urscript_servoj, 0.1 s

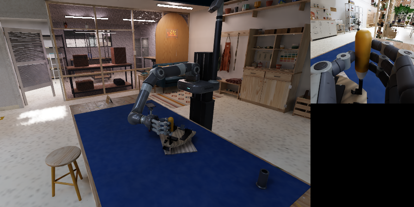R joints -3 84 18 58 24 112 -85, 575 391 200, -49 87 1, 87 49 0, 28, tips 0 -26 175, 30 26 177, 0 26 177, -30 26 178. Torso joints 840. Base. Camera 1134 1188 690, -47 -82 -33, -86 50 -2
servoj([-0.0585, 1.4705, 0.3224, 1.0105, 0.4142, 1.9593, -1.4766])
rq_move(207)
set_thumb([0.000, -0.026, 0.175])
set_index([0.030, 0.026, 0.177])
set_middle([0.000, 0.026, 0.177])
set_ring([-0.030, 0.026, 0.178])
set_torso([0.840])
set_base([0.000, 0.000, 0.0000])

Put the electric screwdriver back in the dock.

servoj([-0.0610, 1.4801, 0.3212, 1.0035, 0.4114, 1.9565, -1.4776])
rq_move(233)
set_thumb([0.000, -0.004, 0.166])
set_index([0.030, 0.011, 0.172])
set_middle([0.000, 0.013, 0.174])
set_ring([-0.030, 0.013, 0.174])
